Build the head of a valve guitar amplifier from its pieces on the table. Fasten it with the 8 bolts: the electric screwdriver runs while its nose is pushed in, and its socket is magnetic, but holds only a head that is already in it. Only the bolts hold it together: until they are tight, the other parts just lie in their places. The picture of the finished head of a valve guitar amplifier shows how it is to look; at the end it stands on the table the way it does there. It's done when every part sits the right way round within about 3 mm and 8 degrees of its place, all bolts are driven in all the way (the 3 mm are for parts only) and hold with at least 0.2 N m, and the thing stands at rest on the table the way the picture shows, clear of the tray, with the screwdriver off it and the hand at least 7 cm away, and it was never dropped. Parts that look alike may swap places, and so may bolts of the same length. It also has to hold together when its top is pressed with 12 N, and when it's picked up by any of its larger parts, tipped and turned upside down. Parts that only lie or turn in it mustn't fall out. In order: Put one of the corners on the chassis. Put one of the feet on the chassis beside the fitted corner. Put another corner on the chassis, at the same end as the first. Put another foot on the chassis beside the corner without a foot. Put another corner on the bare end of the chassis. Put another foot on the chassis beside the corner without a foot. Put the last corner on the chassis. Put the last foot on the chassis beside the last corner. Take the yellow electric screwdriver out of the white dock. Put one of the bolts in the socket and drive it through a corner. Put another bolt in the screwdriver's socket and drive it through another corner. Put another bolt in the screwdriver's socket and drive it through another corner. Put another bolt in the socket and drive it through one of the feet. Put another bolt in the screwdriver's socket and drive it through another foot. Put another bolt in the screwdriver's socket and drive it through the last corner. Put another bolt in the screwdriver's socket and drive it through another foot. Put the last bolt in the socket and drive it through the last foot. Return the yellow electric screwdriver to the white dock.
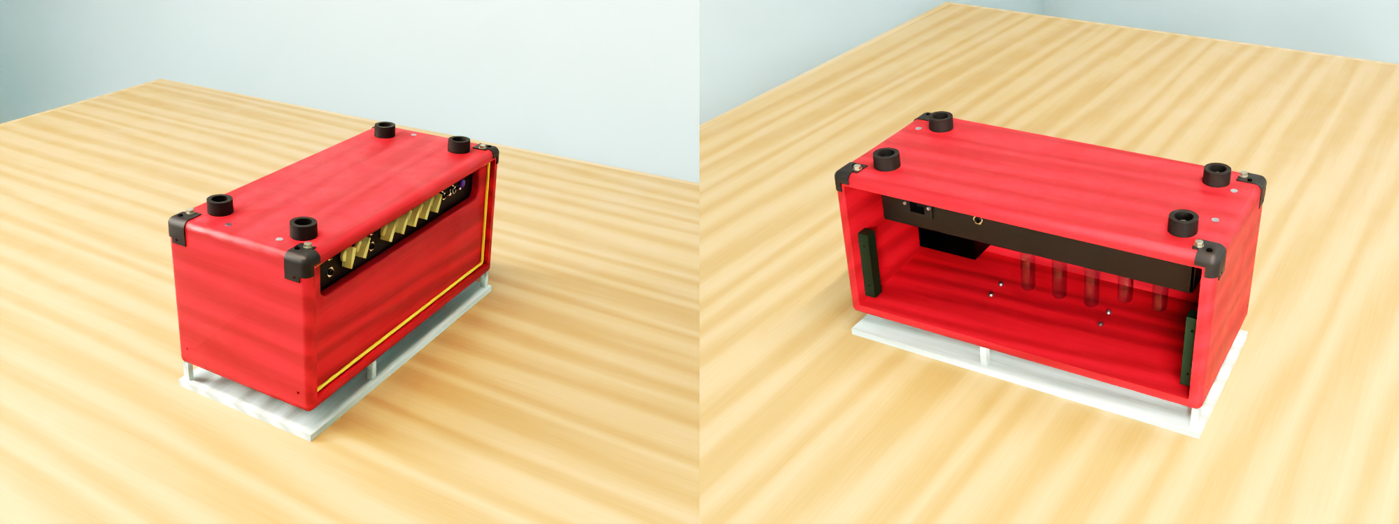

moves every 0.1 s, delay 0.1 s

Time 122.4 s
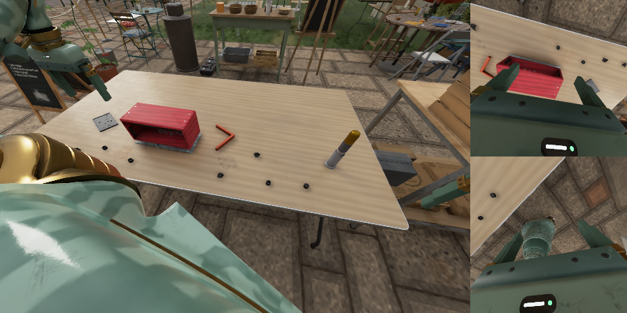C552 R610573273501600500578500438110e626527202 L394561363500600500402500520110e381538299 E538551

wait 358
L502502500
L503505500499500499500
L505507500499501498500
L507509500499501497500
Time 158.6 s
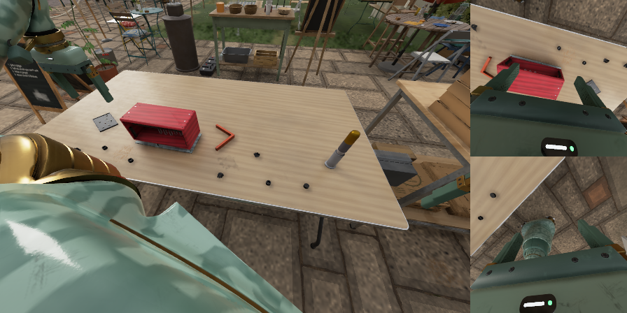C552 R610574273501600500578500438110e626527202 L395562363501600499402501520110e381539299 E538551

L509511500499501497500
L512513500498502497500e503512504
L514515500498502496500
L517516501498503496500
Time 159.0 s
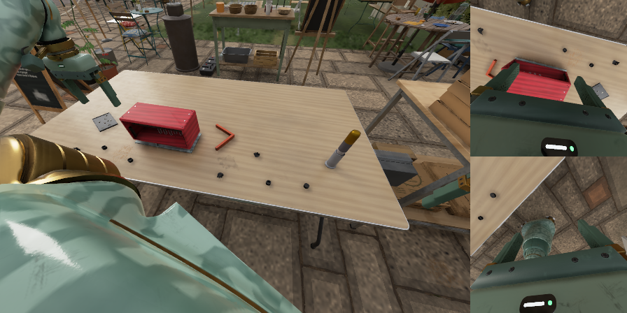C552 R609573272501600500578500438110e626526202 L399567362505600497403506523110e382541300 E538551

L520516501498504496500e506515506
L524517502498504495500
L527518503498504494500
L530519503498505495500e509518510
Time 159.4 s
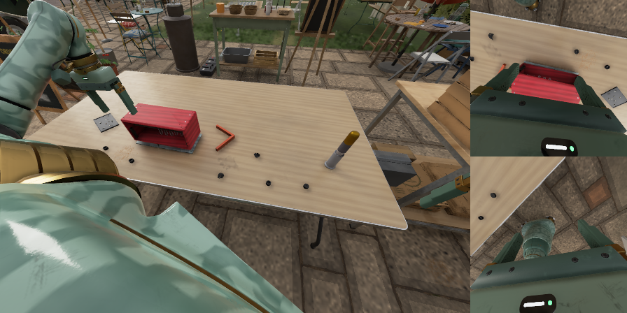C552 R610574273501600500578500438110e626527203 L409576364512599493405513527110e385550304 E538551

L534516503498507495500
R500499499 L537514502498507494500e512516514
L539512502499508494500
L542510503500509495500e515515516
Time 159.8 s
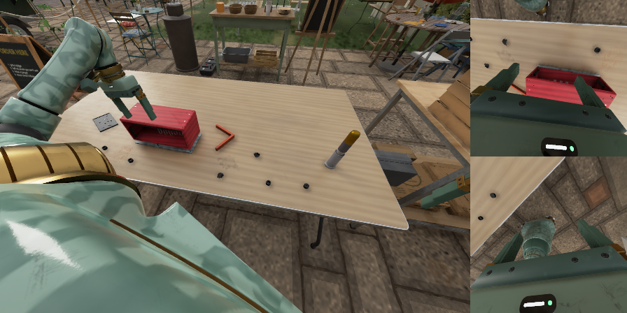C552 R610573273501600500578500438110e626527202 L424582364518598488409522536110e388555308 E538551

L544508502500509496500e517514518
L545505501500509496500
L546502501501510496500e519508518
L545500500502511496500
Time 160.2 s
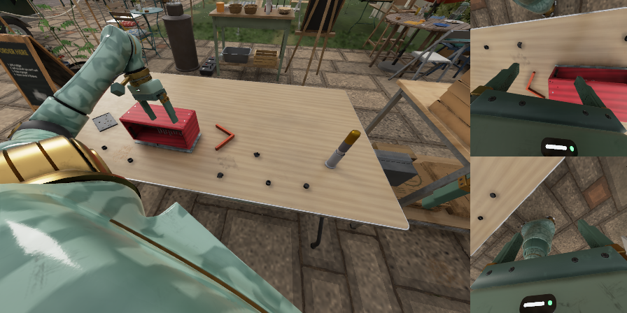C552 R609573272501600500578499438110e626526202 L443585365521597485416526548110e395559315 E538551

L545497498502511497500e520505519
L544496497502511498500
L543493496503510498500
L540491494503509499500
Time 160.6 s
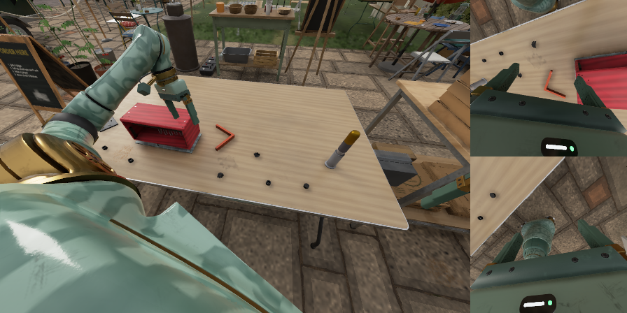C552 R610574273501600500578499438110e626527202 L462585364521596484426527562110e404561324 E538551

L537491492503508500500
L534491492503507501500e517491517
L530491491503507502500e515488515
L526491490504506502500e513486513
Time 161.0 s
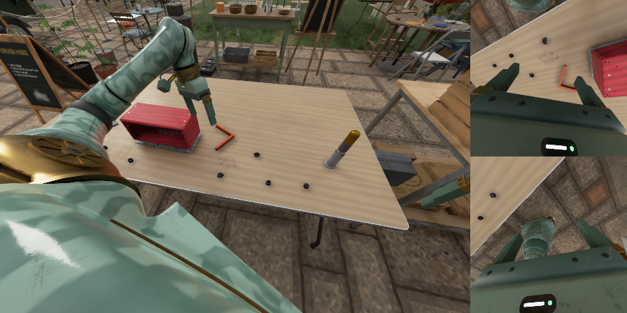C552 R610573273501600500578499438110e626526202 L477581361517597486434522572110e412557332 E538551

L522491490504505502500e512485512
L518492491503504503500e511484511
L515492492503503503500e509484509
L512493493504503503500e508484507
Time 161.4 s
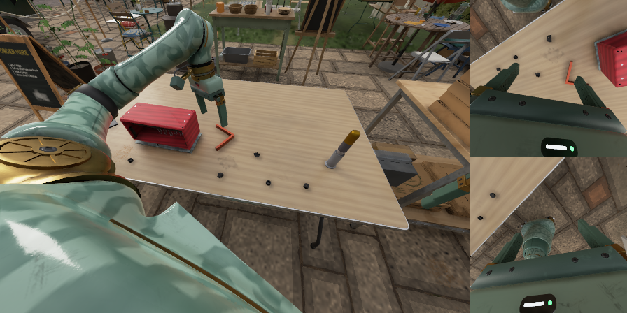C552 R610573273501600500578499438110e626527202 L486577357511599490438515577110e417551337 E538551

L509494493503502503500e506485506
L506494494503502503500e505485505
L505496495503501503500e504486504
L503496496503501503500
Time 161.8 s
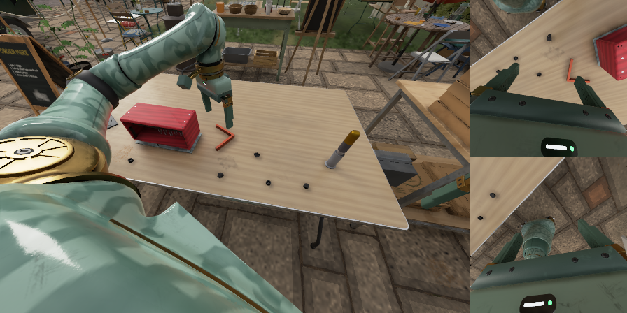C552 R610574273501600500578500438110e626527202 L490575355506600495440507580110e420544340 E538551

L502496496502501503500e503489503
L501497497502500502500
L500497498502500502500e501491501
hold
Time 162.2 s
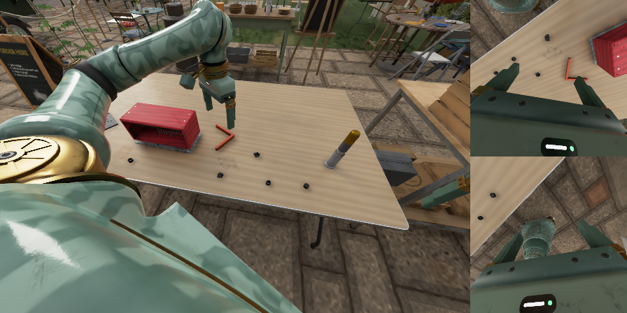C552 R610573273501600500578500438110e626527202 L491574353502600499440502580110e422540341 E538551

L500498499501500501500
hold
hold
hold
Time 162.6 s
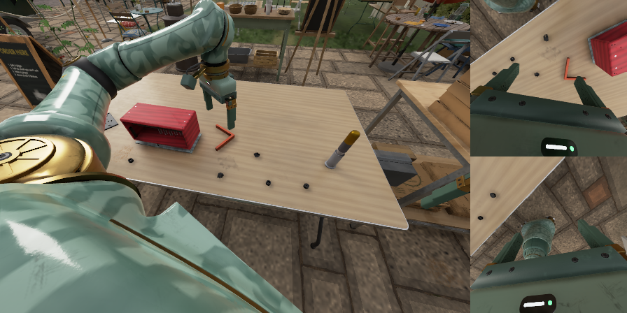C552 R610574273501600500578500438110e626527202 L491573353500600500441500580110e422538342 E538551

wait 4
B500502501
B500506502
B500510504
B499515507
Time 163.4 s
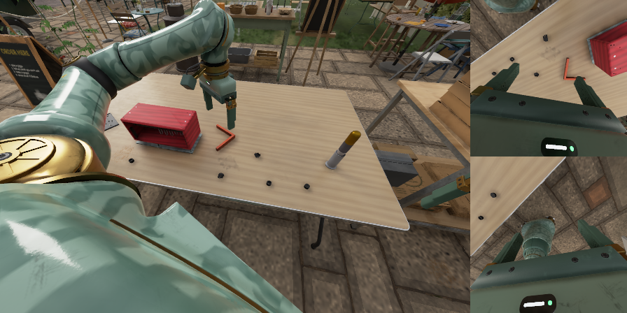C552 R610574273500600500578500438110e625527203 L491573353500600500441500580110e422538342 E538551

B499520509
B499525510
L499500500 B498529512
B498534514
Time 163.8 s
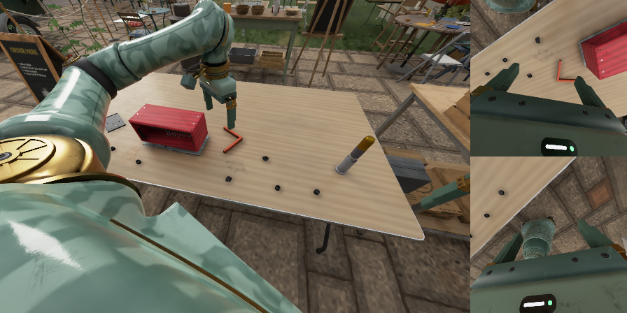C552 R610574273500600500578500438110e625527202 L491573353500600500441500580110e422538342 E538551

B498538516
B498541517
B498545519
B498548520
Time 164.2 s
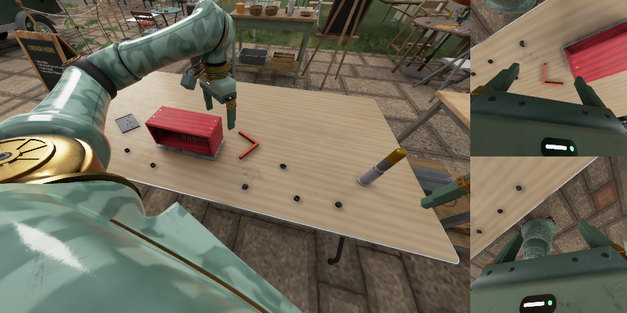C552 R610574273500600500578500438110e626527202 L491573353500600500441500580110e422538342 E538551

B497551522
B497554523
B497556523
B496557524
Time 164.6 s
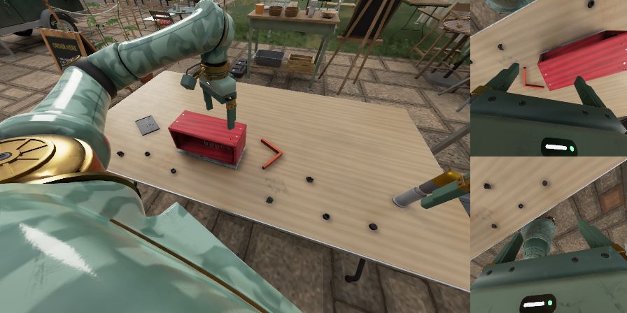C552 R610574273500600500578500438110e625527202 L491573353500600500441500580110e422538342 E538551

B496559525
B496561526
B496561526
B497561526
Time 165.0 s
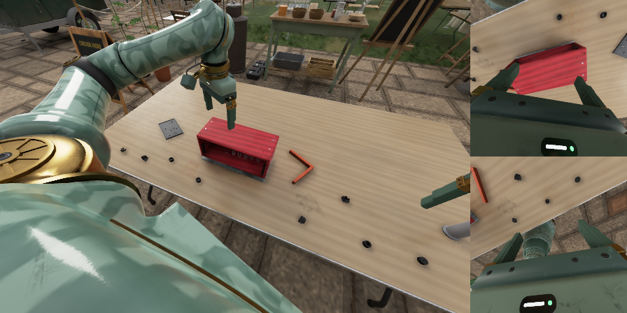C552 R610574273500600500578500438110e626527202 L491573353500600500441500580110e422538342 E538551

B497561526
B496561525
B496560525
B496559525
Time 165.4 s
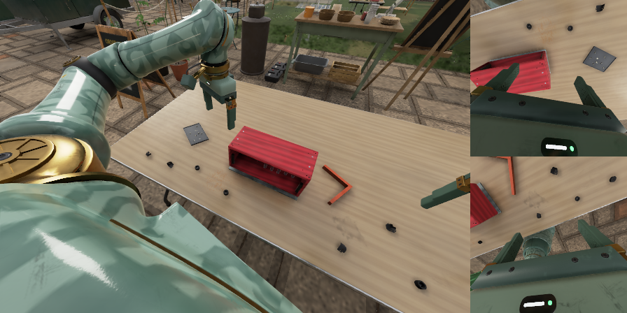C552 R610574273500600500578500438110e625527202 L491574353500600500441500580110e422538341 E538551

B497557524
B497555523
B497553522
B497550521
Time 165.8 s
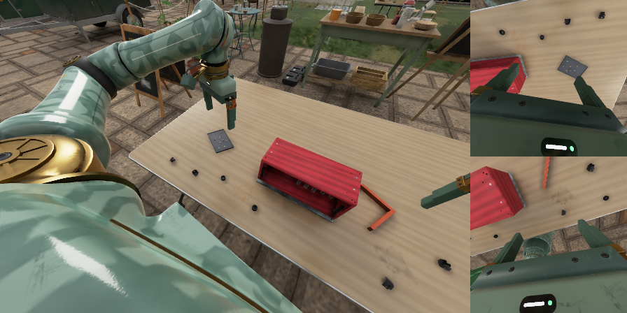C552 R610574273501600500578500438110e626527202 L491574353500600500441500580110e422538341 E538551

B497547520
B498544519
B498540517
B498536515
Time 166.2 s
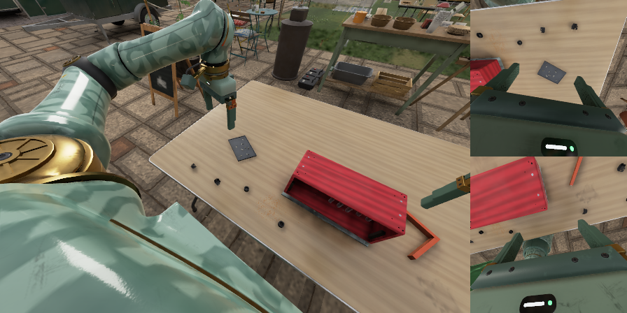C552 R610574273501600500578499438110e626527202 L491573353500600500441500580110e422538342 E538551

B498532514
B499528512
B499524510
B499519508
